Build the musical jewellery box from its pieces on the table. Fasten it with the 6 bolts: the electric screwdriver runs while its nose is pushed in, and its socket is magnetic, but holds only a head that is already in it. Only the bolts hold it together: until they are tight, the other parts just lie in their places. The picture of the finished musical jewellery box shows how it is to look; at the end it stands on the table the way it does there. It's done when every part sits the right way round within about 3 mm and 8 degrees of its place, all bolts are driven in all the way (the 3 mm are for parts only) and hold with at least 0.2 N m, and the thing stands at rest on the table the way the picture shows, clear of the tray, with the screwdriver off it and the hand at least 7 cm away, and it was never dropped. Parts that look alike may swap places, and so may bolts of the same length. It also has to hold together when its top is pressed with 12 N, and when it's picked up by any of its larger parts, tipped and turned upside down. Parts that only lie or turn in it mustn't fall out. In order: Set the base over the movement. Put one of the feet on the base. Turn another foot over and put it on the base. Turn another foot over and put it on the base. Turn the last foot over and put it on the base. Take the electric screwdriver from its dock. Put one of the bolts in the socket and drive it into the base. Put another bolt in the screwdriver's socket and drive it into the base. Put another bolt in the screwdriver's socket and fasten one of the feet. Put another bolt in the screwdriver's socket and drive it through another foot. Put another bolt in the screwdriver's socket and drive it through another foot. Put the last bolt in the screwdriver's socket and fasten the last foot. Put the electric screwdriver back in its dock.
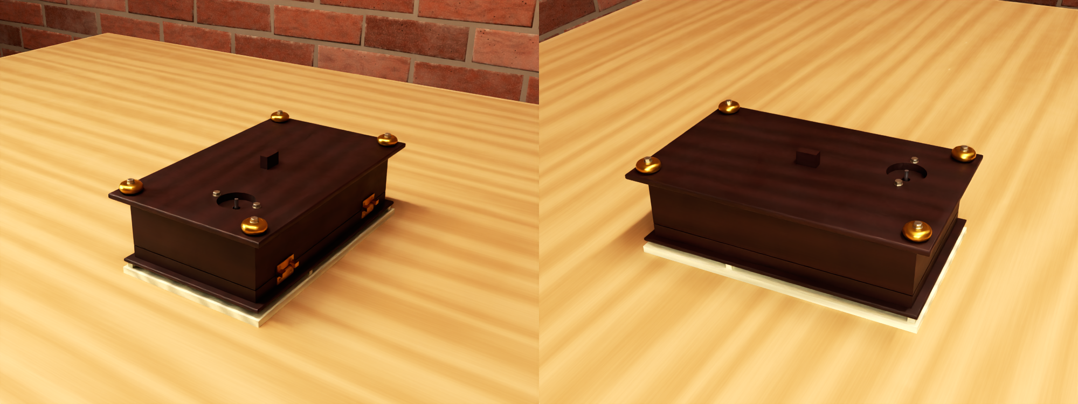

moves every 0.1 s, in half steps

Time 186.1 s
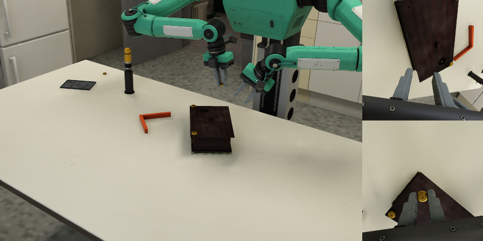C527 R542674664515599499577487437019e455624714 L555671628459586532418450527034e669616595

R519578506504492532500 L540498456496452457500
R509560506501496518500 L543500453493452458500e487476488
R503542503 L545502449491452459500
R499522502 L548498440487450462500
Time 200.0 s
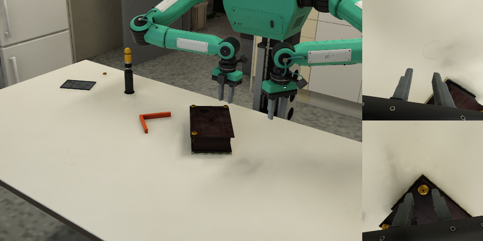C527 R544687664500600501577501436032e462629707 L580673596499600500408499461034e673607594

R455422531500528500500
R438432540500532500500
R424444543500536500500
R417456544500538500500
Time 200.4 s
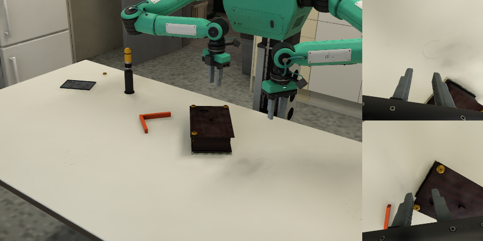C527 R531672671500600500559500420032e451621718 L580673596499600500408499461034e673607594

R411466544500540500500
R406474544502544501500
R401478542502546501500
R399480541500550500500
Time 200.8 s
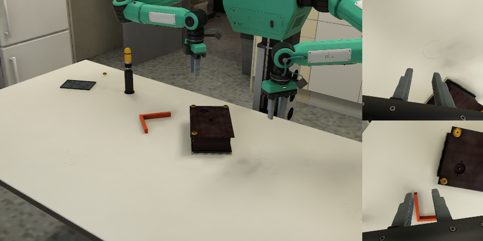C527 R511666680500600501530501405032e441615742 L580673596499600500408499461034e673607594

R401484542500554500500
R402488540501556503500 L501498503
R401488535501556503500
R402488533500558500500
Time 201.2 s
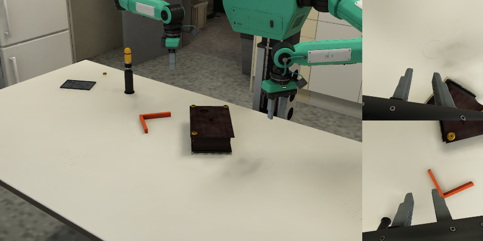C527 R489663689500600501488501401032e438608766 L580673596499600500408499461034e673607594

R402488533500560500500
R408490536500560500500
R405494537499558502500
R403500536499556502500
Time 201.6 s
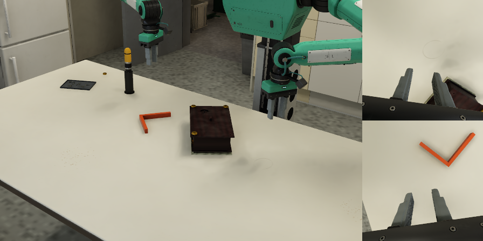C527 R468661696501600500446501416032e440602785 L580673596499600500408499461034e673607594

R402504540500554500500
R401506542500552500500
R401506542499550502500
R400506543499548502500
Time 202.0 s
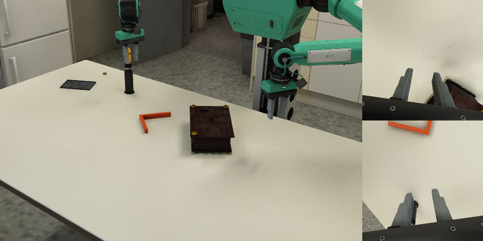C527 R446663705501600500417501444032e444598798 L580673596499600500408499461034e673607594

R403508547496544500500
R408510551492540499500
R412512557487536499500
R419512560484534498500
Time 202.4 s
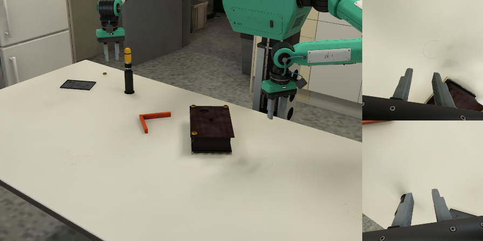C527 R425665716501600494404500472032e448593808 L580673596499600500408499461034e673607594

R429514562480532496500
R437518565478526495500
R440522573476520496500
R443524576473512498500
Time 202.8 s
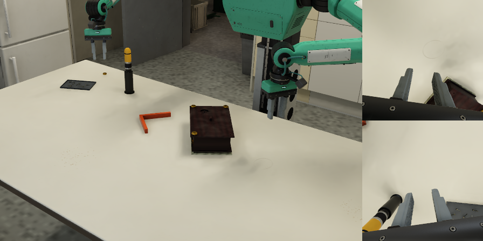C527 R410670730502597478400501493032e455587819 L580673596499600500408499461034e673607594

R450522579471504497500
R457522584470500499500
R465522591470500501500e527484530
R476524596472502499500
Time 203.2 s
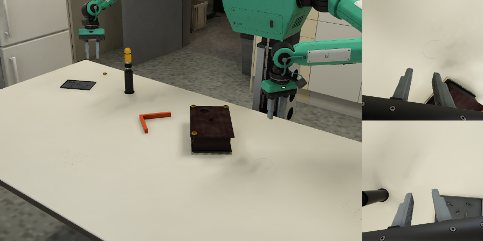C527 R400676749503590456400501494032e461581826 L579673596499600499408499461034e673607594

R486526592472500499500
R497528587472500499500
R503532588477500499500
R509536590478500500500
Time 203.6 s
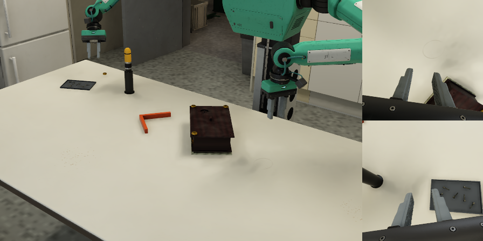C527 R398682769504580440400501495032e464581829 L579673596499600499408499461034e673608594

R510538591481500499500
R512542591485500500500
R518548589487498499500
R520554584492500499500
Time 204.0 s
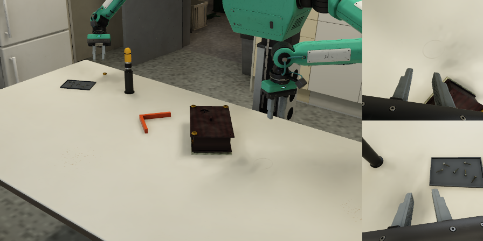C527 R400692789504571430400501495032e462585827 L580673596499600499408499461034e673608594

R516562567497500501500e459536451
R512564550
R510554528
R509538510
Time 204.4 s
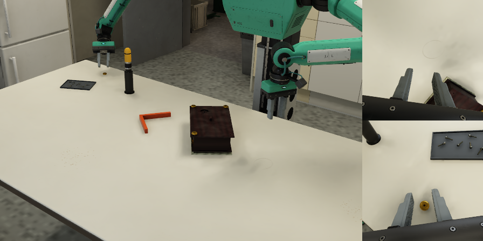C527 R403705800504570429400500494032e454594817 L579673596499600499408499461034e672607594

hold
R504502502
hold
hold
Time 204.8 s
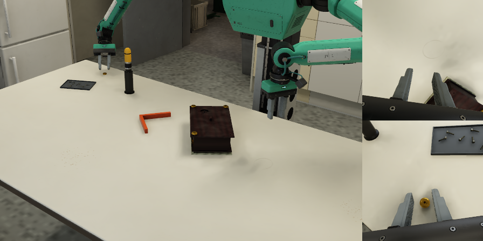C527 R403708801504571429400500495032e453596816 L580673596499600499408499461034e673607594

hold
hold
hold
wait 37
R504508502
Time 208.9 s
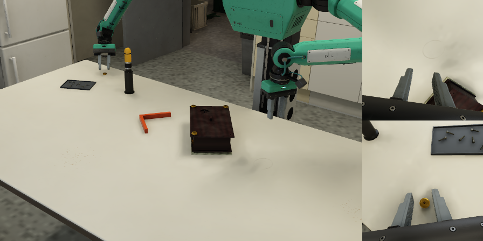C527 R403708801504571429400500495032e453596816 L579673596499600499408499461034e672607594

R504520502e497524492
R504522502
R504516502
R502510501
